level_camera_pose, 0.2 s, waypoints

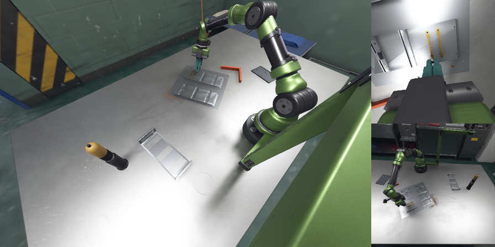R 80 499 733, -11 98 -18, -93 -3 38, 6. Camera 531, 0 85 52, 100 0 0
R520625433489598482407497538006

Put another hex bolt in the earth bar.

R520626433489598482407497538003
